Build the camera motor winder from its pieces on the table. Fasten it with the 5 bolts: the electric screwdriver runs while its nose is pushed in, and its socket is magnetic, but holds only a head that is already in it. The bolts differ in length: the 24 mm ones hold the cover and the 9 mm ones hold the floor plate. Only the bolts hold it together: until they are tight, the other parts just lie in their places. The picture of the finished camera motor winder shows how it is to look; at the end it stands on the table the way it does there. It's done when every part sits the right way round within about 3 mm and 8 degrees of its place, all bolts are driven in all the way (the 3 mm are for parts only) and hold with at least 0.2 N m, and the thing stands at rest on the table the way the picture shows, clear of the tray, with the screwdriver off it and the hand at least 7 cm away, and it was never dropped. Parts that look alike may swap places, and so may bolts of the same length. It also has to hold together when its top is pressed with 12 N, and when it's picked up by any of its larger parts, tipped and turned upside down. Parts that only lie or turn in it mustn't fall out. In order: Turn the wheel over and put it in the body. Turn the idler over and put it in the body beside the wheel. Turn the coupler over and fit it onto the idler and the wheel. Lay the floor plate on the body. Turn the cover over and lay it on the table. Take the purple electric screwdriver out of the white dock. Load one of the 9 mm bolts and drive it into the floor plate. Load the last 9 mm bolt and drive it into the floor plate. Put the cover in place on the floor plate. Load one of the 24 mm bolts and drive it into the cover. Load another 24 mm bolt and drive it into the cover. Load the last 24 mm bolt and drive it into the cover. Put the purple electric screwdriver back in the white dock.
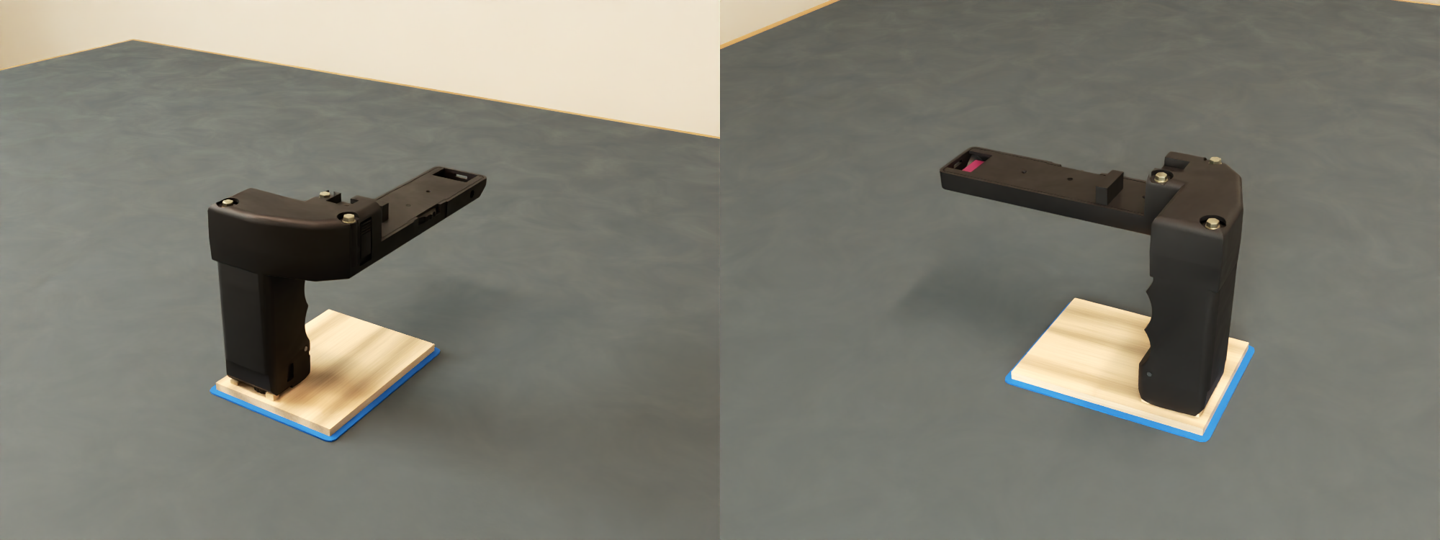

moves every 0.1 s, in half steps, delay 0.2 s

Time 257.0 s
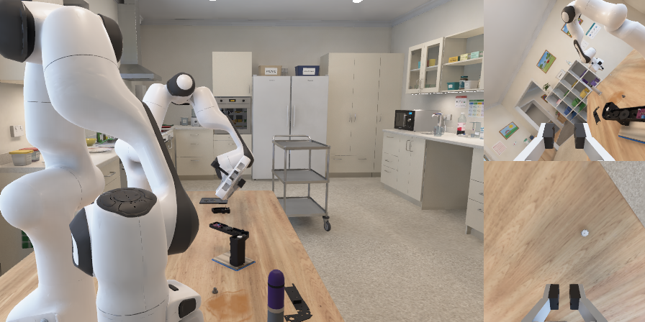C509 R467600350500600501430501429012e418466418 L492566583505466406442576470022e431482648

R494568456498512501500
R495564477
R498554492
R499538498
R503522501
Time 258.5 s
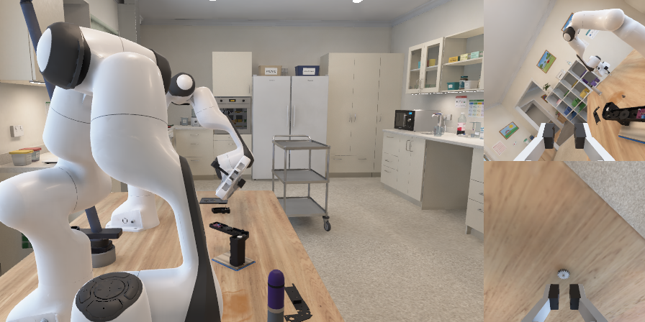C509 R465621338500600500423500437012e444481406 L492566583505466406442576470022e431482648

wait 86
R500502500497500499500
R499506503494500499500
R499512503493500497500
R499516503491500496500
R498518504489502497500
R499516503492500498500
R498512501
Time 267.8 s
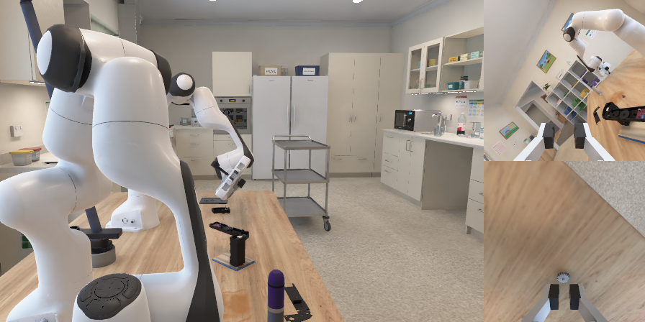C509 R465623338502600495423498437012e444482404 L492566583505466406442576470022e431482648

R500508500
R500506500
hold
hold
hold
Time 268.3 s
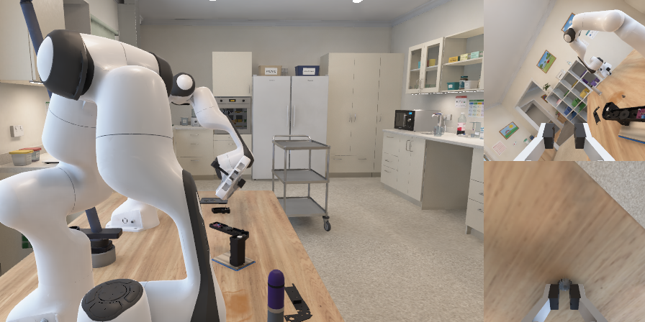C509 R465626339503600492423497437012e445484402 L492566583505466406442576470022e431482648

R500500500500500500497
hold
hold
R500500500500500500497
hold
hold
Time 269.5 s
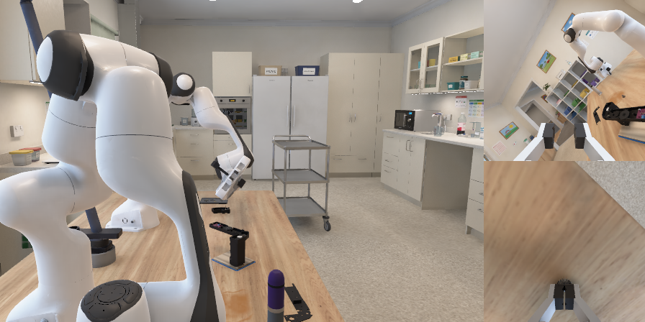C509 R465626339503600492423497437002e445484402 L492566583505466406442576470022e431482648

hold
hold
hold
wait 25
R500498500 L502500499500500500504
R500492500503502501500 L501500494502500499500
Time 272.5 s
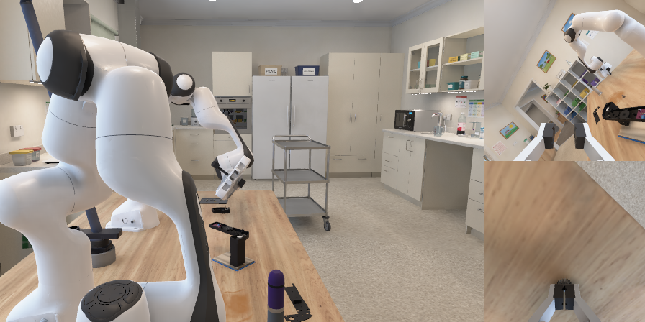C509 R465626339503600492423497437002e445484402 L492566583505466406442576470022e431482648

R501482502509502499500 L500500488505500497500
R505470516517502501500 L499498479512502493500
R508460535525504503500 L500498469516504488500
R511458564530504503500 L501496464518506487500
R511462587534504502500 L500496462518506487500
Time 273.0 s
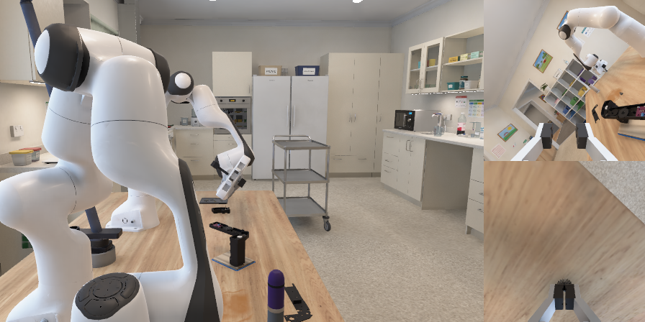C509 R465622341502600500422502438002e443482405 L492566580502471404445580475026e430480646

R517468600534504502500 L502494461518506487500
R517472604535504504500 L502496461518508487500
R520474605535504504500 L502496461518508487500
R522474604535504504500 L500494462517510485500
R523474603535504504500 L499494463517510485500
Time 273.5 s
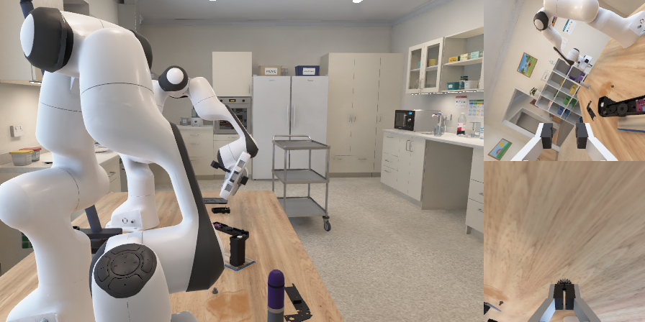C509 R469613365500596529419517444002e433473413 L492565569493487401455589492026e428475636

R521472602535504504500 L499496461515510486500
R519470603535504504500 L500496462513512487500
R520466601535502504500 L500496462513514487500
R520464601535502504500 L500496465513514487500
R521464602535504504500 L500496465513514487500
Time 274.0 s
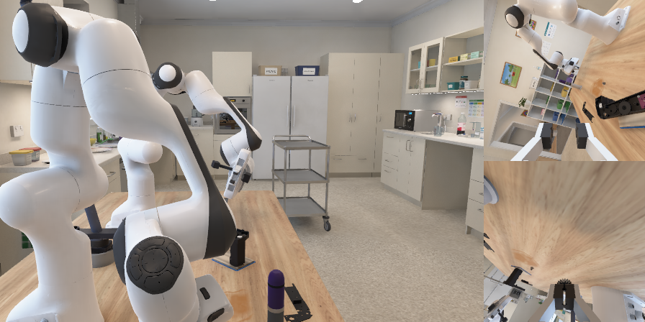C509 R474605392499582557416530455002e427469418 L492564559482502402467594508026e426472628

R521466602534504505500 L500496462512514488500
R520468601535502507500 L499494461512516488500
R520470601536502506500 L500494462510516489500
R520472601535504504500 L501494464509516488500
R521472602534504505500 L501496464507518489500
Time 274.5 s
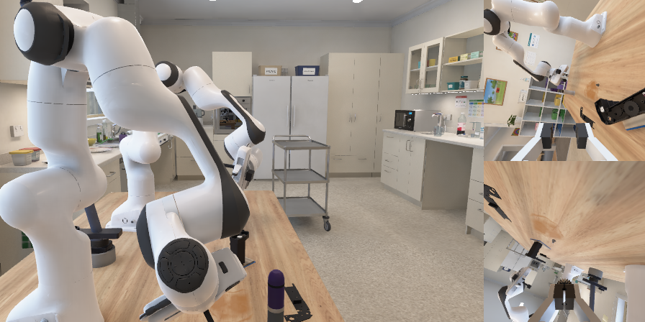C509 R479596419496561579413537467002e425468421 L492563549469516406480595523026e425471623

R522472604535502507500 L502494461508518490500
R520472605535502507500 L501494464506518491500
R519470603536502506500 L499494463505520492500
R522468601534502505500 L500496465505518492500e524514504
R524468600534502505500 L500494462504518491500
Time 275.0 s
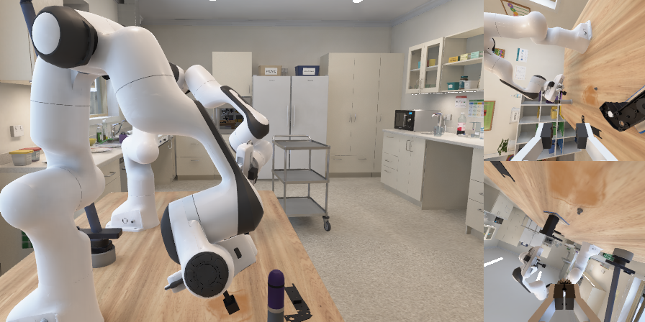C509 R484589446496534594410540481002e429469425 L492561540456526414493595531026e429472621

R520466601535502507500 L501496467503518493500
R514468599535502507500 L499500468501516494500
R514470599535502507500 L501504471
R519470599535500507500 L500506474500504500500
R520470598535500507500 L501508476
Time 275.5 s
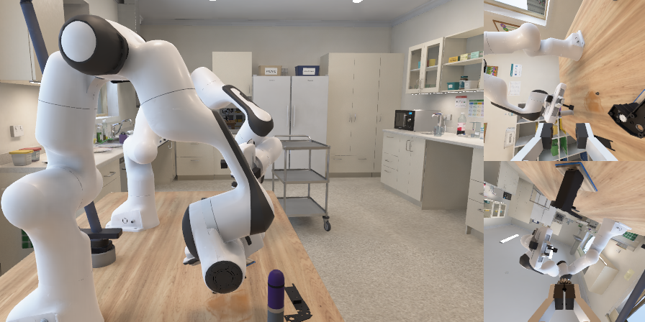C509 R489580473495504600408538494002e436471429 L492561530445531423505594534026e435476621

R520470598532500506500 L500508477500500500500
R517472597532502506500 L500508477
R515472594530502507500 L501506478
R511476583522500505500 L502506480
R509478567514500503500 L501506483
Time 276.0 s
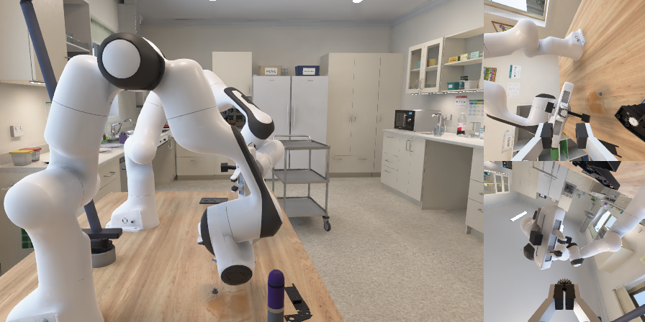C509 R494572499495474596406533504002e446477435 L493563524444531424505594534026e440479620

R506482548 L501506486
R503490531 L501504490
R501496516500502500500 L500502496
hold
hold
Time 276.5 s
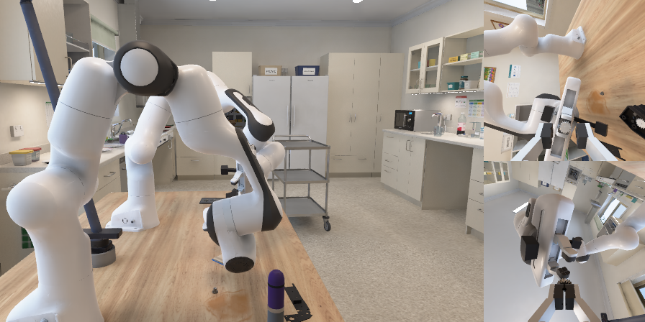C509 R495567513495466594405530506002e449479440 L493564520444531423505594534026e442481619

hold
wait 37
L501502494
L504504491500502500500
L502506485500504500500
L503508482
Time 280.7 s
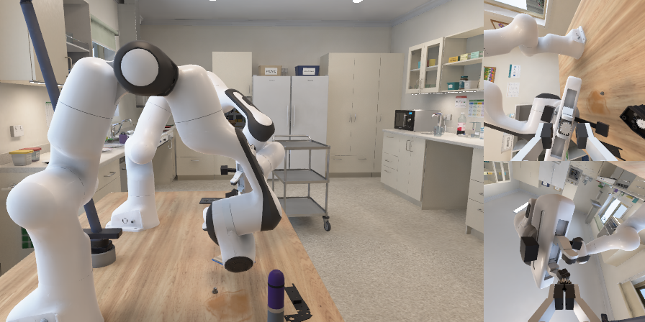C509 R495567513496465594405530507002e449479440 L493564520444531423505594534026e442481619

L501508483500502500500
L502508487
L503504489
L502502492
L500502496
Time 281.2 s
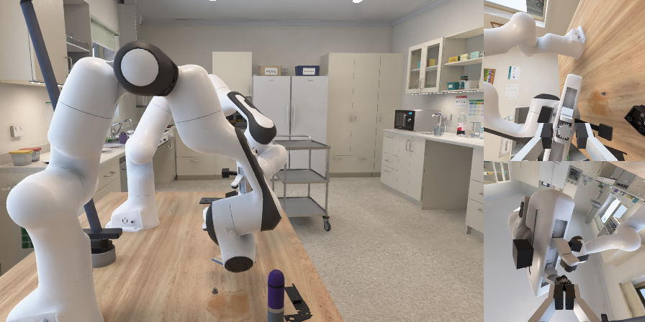C509 R495567513496465594405530507002e449479440 L493566516442531425506594534026e446484618

hold
L499500498
L502500499500502500496
hold
L500500500
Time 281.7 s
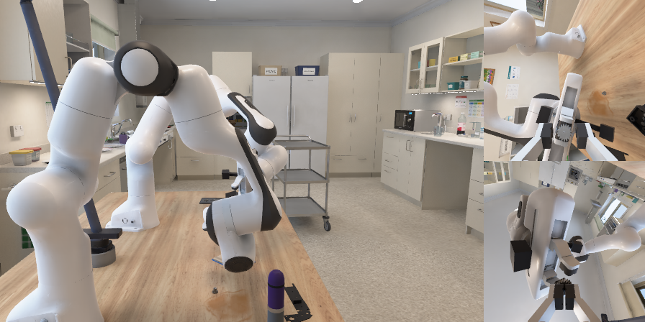C509 R495567513496465594405530507002e449479440 L494566515442531425506594534026e446484617

hold
hold
hold
L500500500500500500496
hold
L500500500500500500496
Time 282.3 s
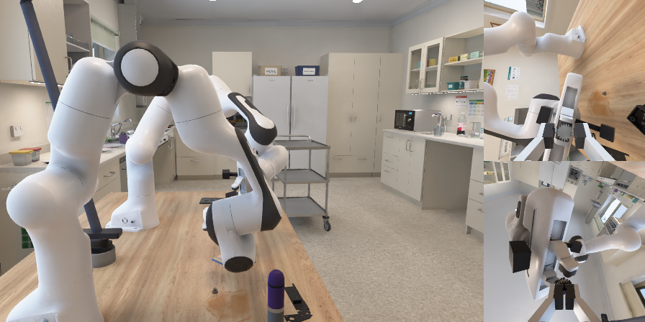C509 R495567513496465594405530507002e449479440 L494567515441531425506594534022e447485617

hold
L500500500500500500496
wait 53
R500500500500500500515
R500500500500500500510
hold
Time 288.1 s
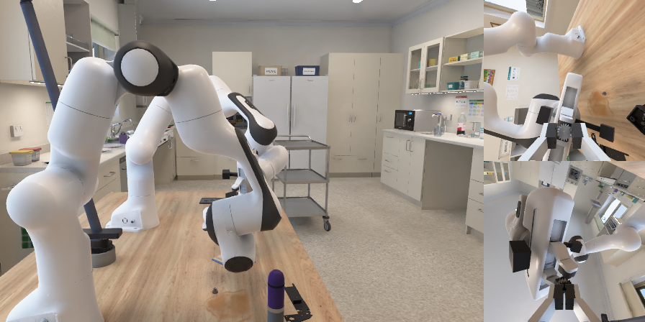C509 R495567513496465594405530507002e449479440 L494567515441531425506594534017e447485617

hold
hold
hold
R501502497498500497500
R501504490491502489500
R503508477482506478500 L499500503506500501500
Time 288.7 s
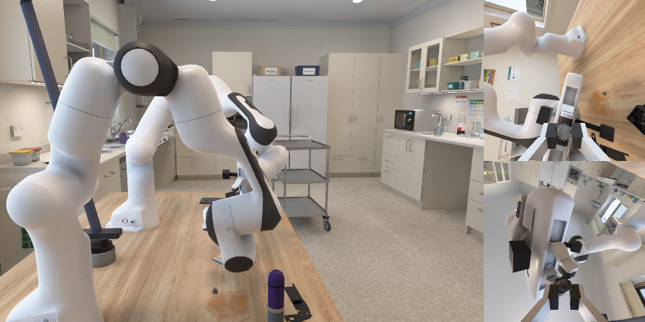C509 R495567513496465594405530507012e449479440 L494567515441531425506594534017e447485617

R502512466474508465500 L499498506514498503500
R508512455466508455500 L498498513528498507500
R515506448460506450500 L498498520546498509500
R527496441458504446508 L503504524559496513500
R538482436458500446500 L505520520567494513500
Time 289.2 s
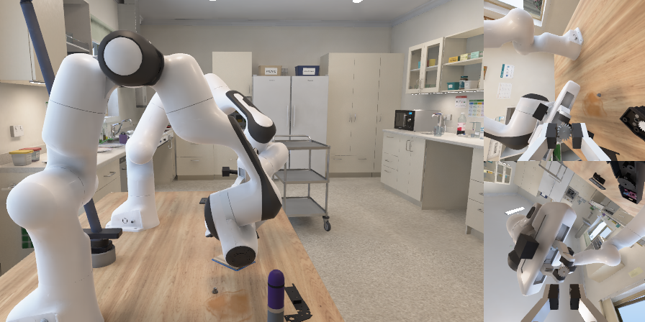C509 R496569506495484599416554504012e441474439 L493566516441537428503590544017e444483616

R546474434458494446500 L509540515568492512500
R552472433458490446500 L511556507569492509500
R553474434459486448500 L513566502569490505500
R552478435458482451500 L515572498568486503500
R540490443458478451500 L515570498561486500500
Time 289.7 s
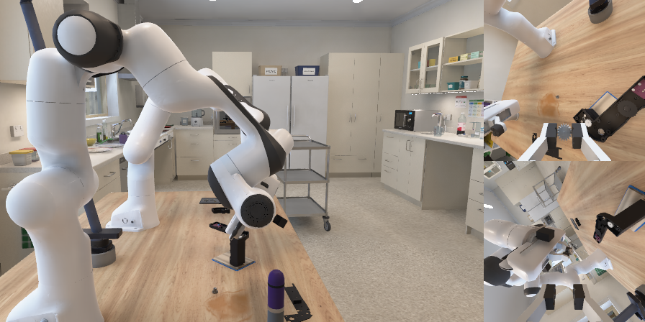C509 R506565489495525597452585476020e425467436 L495574521439565456489549587017e443482608

R519510455457474453500 L512568500548490498500
R492534472458472455500 L507562500531494497500
R465556489458468458500 L503558501515498498500
R450570498457464461500 L500548500
R444574501456462463500 L500534500
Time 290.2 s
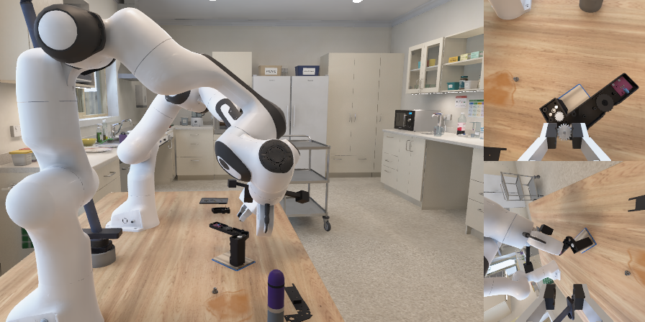C509 R513566475496561579500579439020e418465435 L499591521440579485478502598017e450491597

R443574500456460466500 L500520500
R442576501456456471500
R443576502457454475500
R443576502456452478500
R443574502456452482500
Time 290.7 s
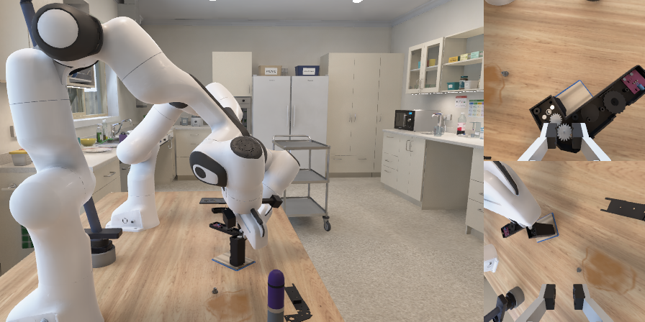C509 R500584474498587549548544424020e412464439 L499599521441579487479500598017e453494595

R444574501458452486500
R450574503461456491500
R458572505468462494500
R470570504477472497500
R482566502488486500500
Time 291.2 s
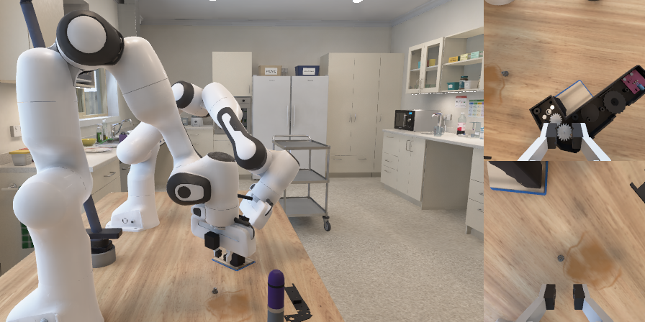C509 R486604474499599511582507443020e419465443 L499599521441580487479501598017e452494595

R491558501497494499500
R496542500500498500500
R500524500
R500510500
hold
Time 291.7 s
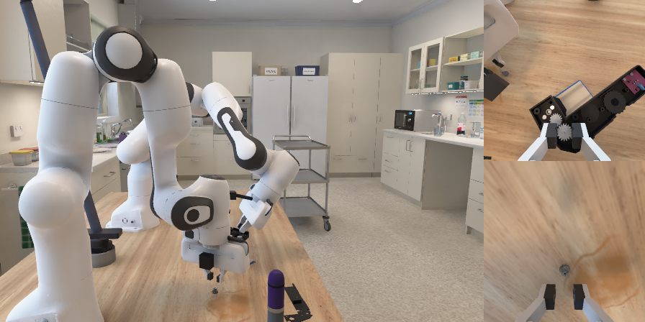C509 R482619475500600500589500455020e435472447 L499599521441580487479501598017e452494595

hold
hold
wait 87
L500504500
L500506500500498500500
L499510503
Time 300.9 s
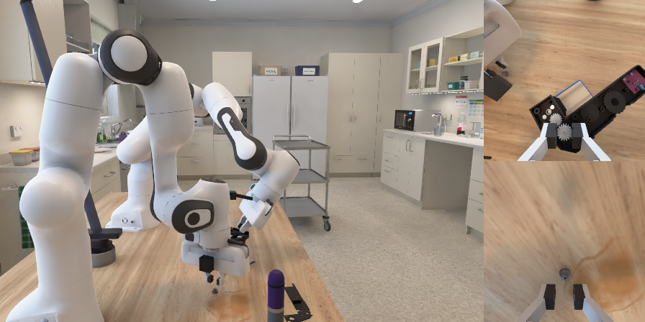C509 R482620475500600500589500455020e437472448 L499599521441580487479501598017e452494595

L501510502
L501508502
L500504500
L500504500502498499500
hold
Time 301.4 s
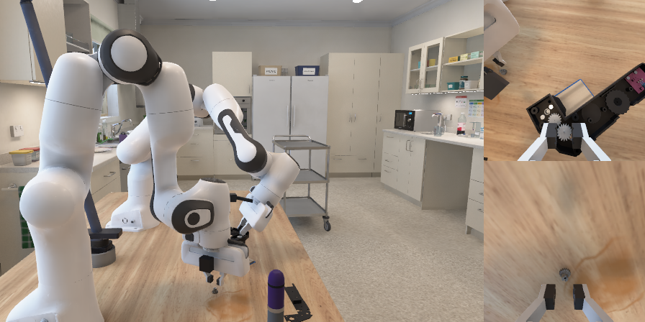C509 R482620475500600500589500455020e436472448 L499601521441579486478501597017e453495595

L500502500500500500500
L500502500
hold
L497502499
L499502498
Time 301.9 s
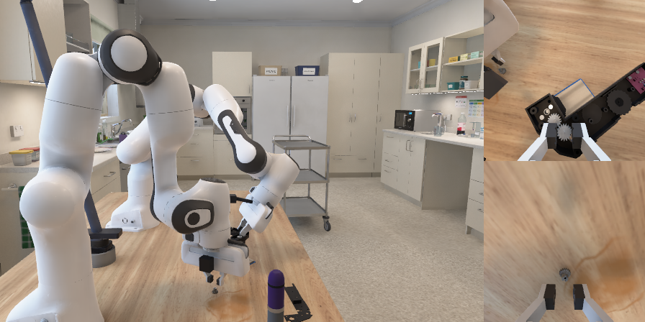C509 R482620475500600500589500455020e436472448 L499602521441580486477500597017e453495595

L499502498
hold
L500502500
hold
hold
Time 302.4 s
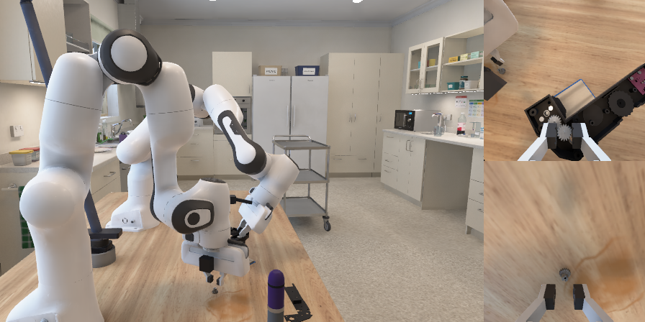C509 R482620475500600500589500455020e436472448 L498602521441580486477500597017e453495595

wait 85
L500500500500500500515
L500500500500500500504
hold
L500500500500500500496
L501500497500500500496
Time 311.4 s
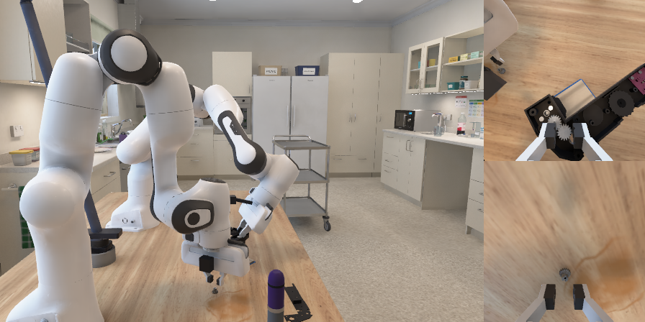C509 R482620475500600500589500455020e436472448 L498603521441580486477500597026e453495595

hold
hold
L500498500500500500496
L500494500
L500486500500500500496
